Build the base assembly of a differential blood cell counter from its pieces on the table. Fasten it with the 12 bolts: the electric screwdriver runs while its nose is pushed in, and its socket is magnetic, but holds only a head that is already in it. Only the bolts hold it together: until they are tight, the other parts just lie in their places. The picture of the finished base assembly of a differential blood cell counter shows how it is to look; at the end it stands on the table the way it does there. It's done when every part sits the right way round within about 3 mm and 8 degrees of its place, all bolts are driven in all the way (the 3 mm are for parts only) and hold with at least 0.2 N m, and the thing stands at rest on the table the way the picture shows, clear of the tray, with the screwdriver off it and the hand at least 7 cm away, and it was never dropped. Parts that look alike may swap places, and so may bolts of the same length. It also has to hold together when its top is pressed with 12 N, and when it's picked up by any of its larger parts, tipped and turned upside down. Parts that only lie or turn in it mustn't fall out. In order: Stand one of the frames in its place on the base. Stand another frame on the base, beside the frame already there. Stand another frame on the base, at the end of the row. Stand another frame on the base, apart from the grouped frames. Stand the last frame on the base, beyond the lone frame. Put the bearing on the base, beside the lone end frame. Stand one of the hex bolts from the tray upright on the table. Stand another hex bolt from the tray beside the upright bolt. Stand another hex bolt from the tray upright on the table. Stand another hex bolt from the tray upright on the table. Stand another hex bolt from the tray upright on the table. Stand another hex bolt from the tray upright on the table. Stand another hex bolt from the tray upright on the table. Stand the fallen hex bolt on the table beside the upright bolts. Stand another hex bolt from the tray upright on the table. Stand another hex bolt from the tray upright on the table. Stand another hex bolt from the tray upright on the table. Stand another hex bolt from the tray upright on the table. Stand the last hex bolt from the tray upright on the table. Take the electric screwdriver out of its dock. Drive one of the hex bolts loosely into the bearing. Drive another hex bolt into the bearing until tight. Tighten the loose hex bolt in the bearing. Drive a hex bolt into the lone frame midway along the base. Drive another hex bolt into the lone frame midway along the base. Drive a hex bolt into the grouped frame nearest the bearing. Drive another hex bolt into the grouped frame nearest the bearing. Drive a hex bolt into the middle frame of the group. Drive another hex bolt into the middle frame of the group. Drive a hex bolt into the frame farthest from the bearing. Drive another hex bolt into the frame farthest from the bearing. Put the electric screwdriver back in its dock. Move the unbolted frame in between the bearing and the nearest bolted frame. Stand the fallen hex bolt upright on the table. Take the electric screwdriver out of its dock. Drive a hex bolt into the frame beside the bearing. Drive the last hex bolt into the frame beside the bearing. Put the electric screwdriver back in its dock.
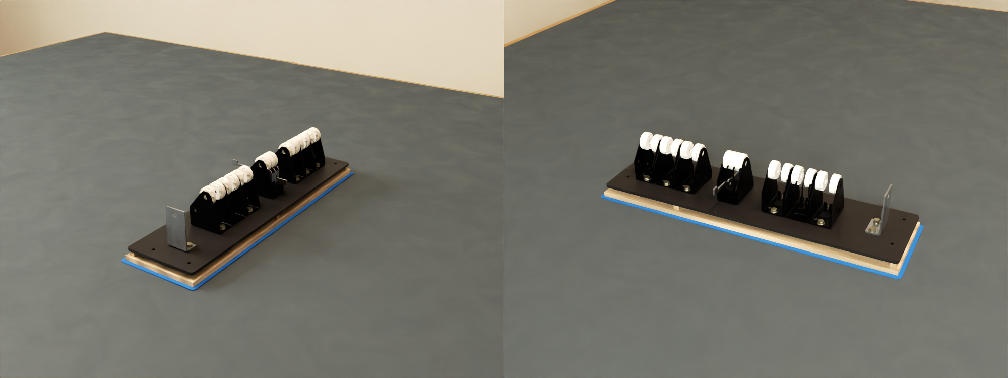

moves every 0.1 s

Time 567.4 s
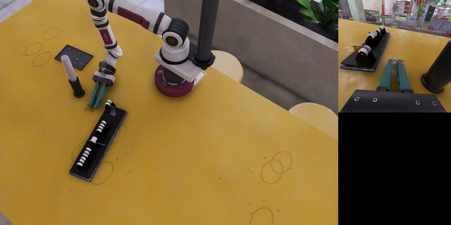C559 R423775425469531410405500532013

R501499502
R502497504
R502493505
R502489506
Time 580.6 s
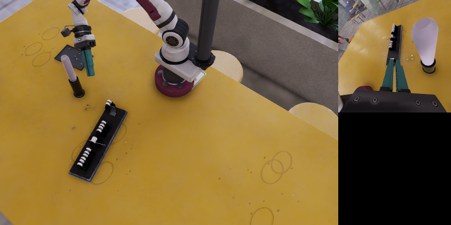C559 R427742438515559421419554524006

R495515481482502521500
R493521485486504521500
R492527489490506522500
R491532493493507522500
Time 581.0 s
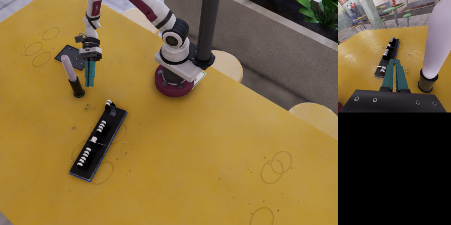C559 R424750432496542409407532519006

R490536497495508521500
R490539500497508519500
R490540502499508517500
R491536501501507513500
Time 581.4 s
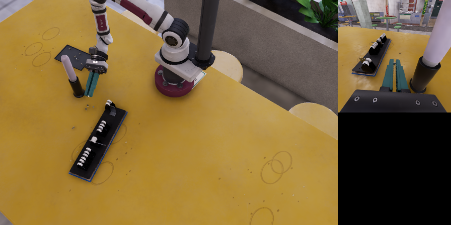C559 R420765431476532408404507528006

R494530500502505508500
R497521500
R500514501
R501507501
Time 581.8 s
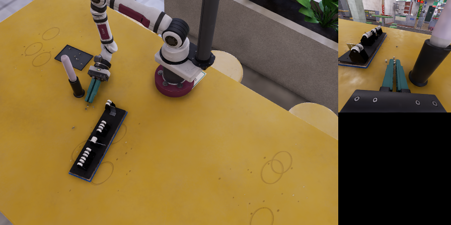C559 R418774431470531410405500532006

hold
hold
R500500500
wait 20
R500500500500500500514
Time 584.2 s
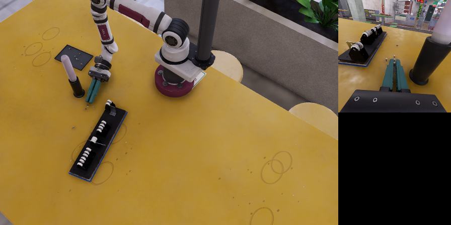C559 R418775431470532410405500532006

R500500500500500500507
hold
hold
hold
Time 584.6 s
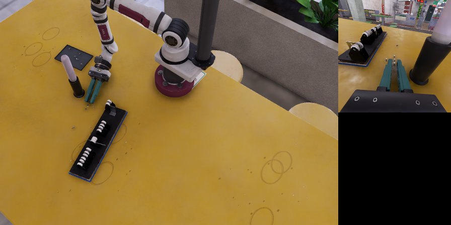C559 R418775431470532410405500532013

hold
hold
R501499501
R501498502
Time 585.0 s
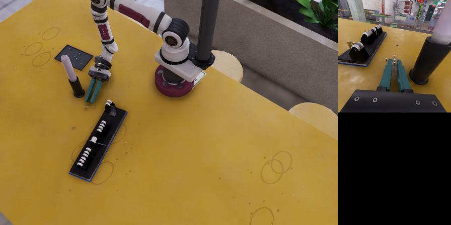C559 R418775432470532410405500532013

R502494505
R503489508
R503485509501498501500
R503483509501497502504
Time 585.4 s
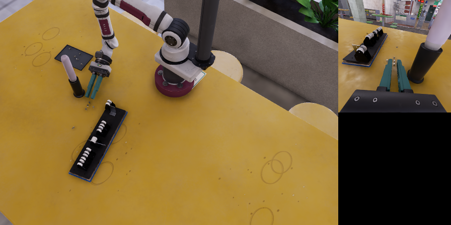C559 R420770435471533410405499531013

R505478507504491505500
R508473506507486508500
R509473505510481511497
R508476506511478512500
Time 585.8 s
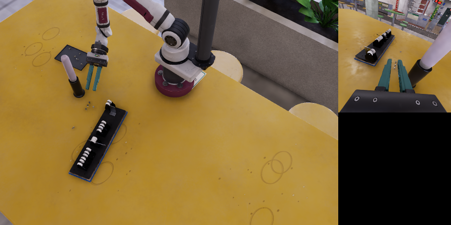C559 R423760437484540410402485510017

R507481509512477513500
R506486513512478513500
R504490516512478514500
R500493519513478513500
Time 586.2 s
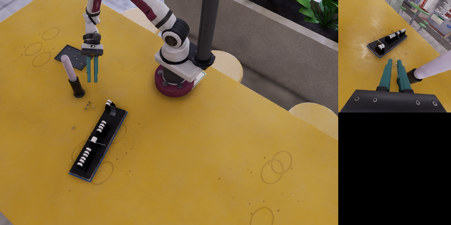C559 R425754443503555416408468476014

R496497522514478513500
R493500524514479513500
R491504526514479513500
R488507528514479513500
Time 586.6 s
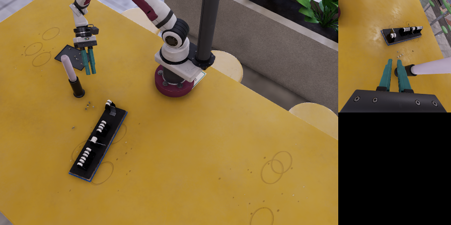C559 R422754453514571431427460444014

R485509530515479514500
R483511532515480514500
R479512533516481514500
R476514534516481513500
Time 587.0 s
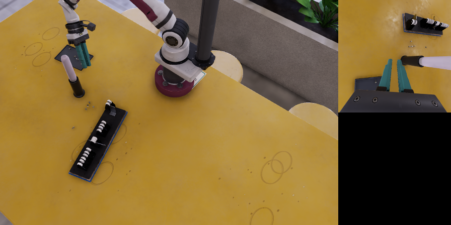C559 R414759466515587452454463419014

R472516535516480513500
R470518536516480513500
R468518537517481514500
R467517537518481514500
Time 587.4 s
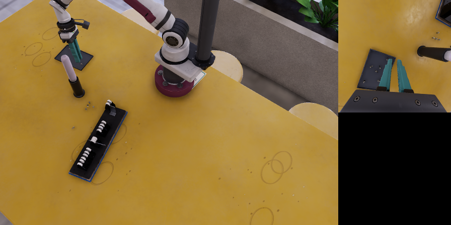C559 R402766481509597476485478404014

R465515536517482514500
R464513533516483513500
R471510524513487510500
R480506514509491507500
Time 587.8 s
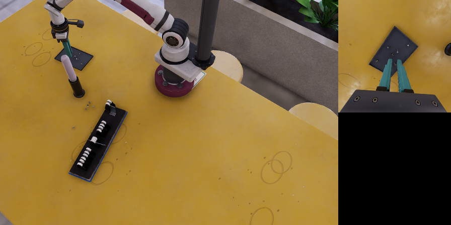C559 R390770493497600496508496400014

R489503506505496504500
R496502502
R499501500501500501500
hold
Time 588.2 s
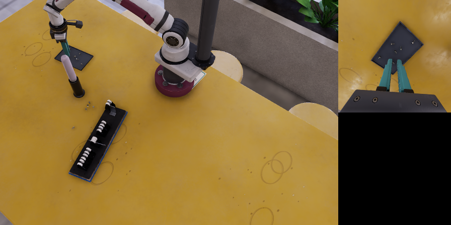C559 R388771494495600499511500401014

hold
hold
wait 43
R502501500
R507504500
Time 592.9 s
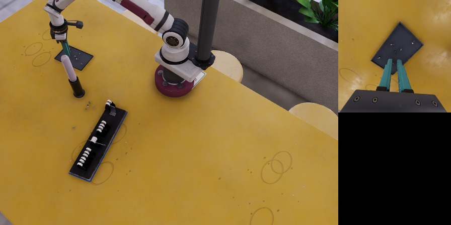C559 R388771494494600499511500401014

R510507501
R511509502
R509509501
R506509500
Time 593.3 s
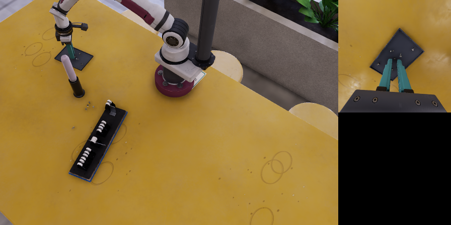C559 R392775494494600499511500401014

R504507500
R501505500
R500503500500500500493
hold
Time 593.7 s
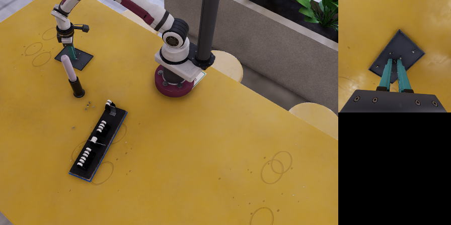C559 R393777494494600499511500401014

hold
hold
R500499500500500500497
R500496500500501500500
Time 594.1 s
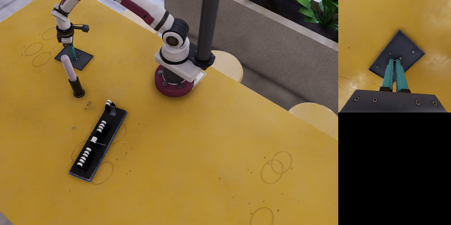C559 R393776494494600499511500401006

R499493501500506500500
R498493503500512500505
R496496505500519500500
R495499506500524500500
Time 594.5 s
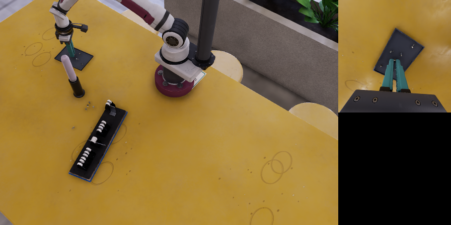C559 R392774496495600500491500400006

R495500506500526500500
R496500506500526500500
R496500506500527500500
R496500506500527500500
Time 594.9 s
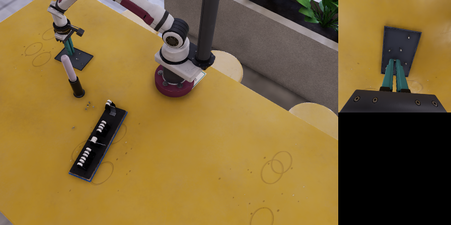C559 R390774498496600502454500411006

R496500506500525501500
R497501505500521501500
R498503503500516500500
R499506501500509500500
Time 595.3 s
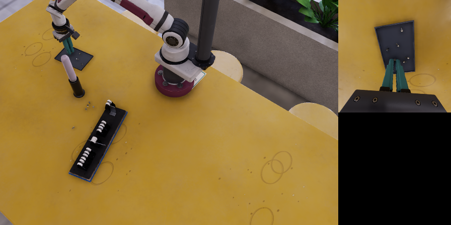C559 R389775500496600504432500427006

R500506500
R501504500
R501502500500500500514
R500501500500500500508
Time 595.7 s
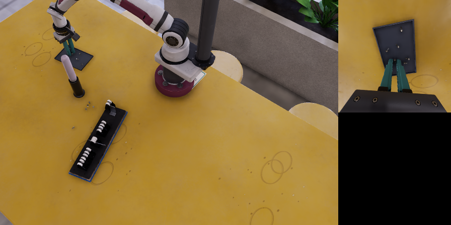C559 R389777500496600504431500428017

hold
hold
hold
hold
R500498500
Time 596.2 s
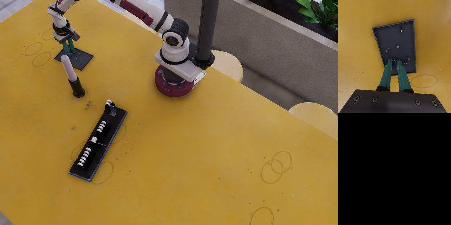C559 R389777500496600504431500428014

R500494500
R500490501500499500500
R500487501500496499500
R499485500500490499500
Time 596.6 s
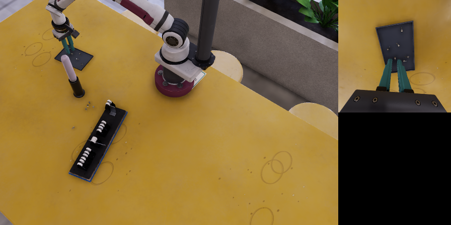C559 R389772500496600504434500425014

R498484500500482500500
R498489501500475500497
R499499501500473500507
R499505500500476500500
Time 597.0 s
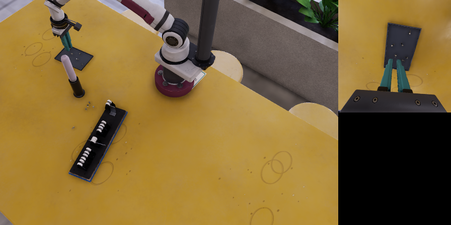C559 R388769500495600502463500407011

R499507499500483500500
R499505500500491500500
hold
hold
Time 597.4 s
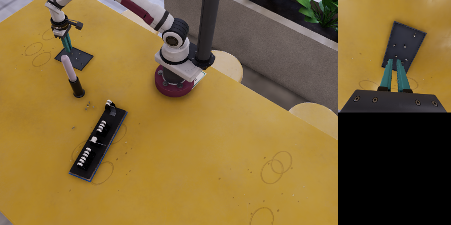C559 R388771500495600501474500404011

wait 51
R500501499
R504504497500507500500
R508508495500514500500
R508509494500516500500
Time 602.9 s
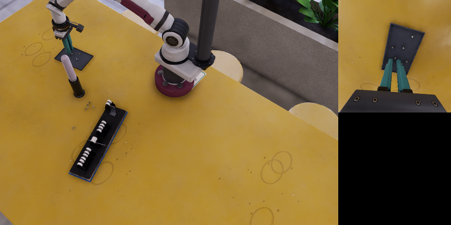C559 R390773499495600502465500406011

R506510495500513500500
R504509498500508500500
R502508500
R501505501500501500500
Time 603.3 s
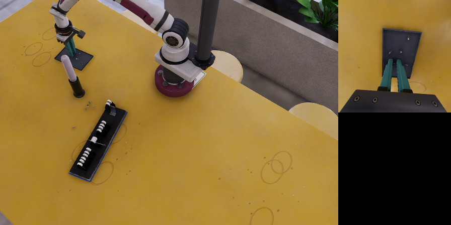C559 R391776498495600503453500412011

R500502500
hold
R500501500500500500489
hold
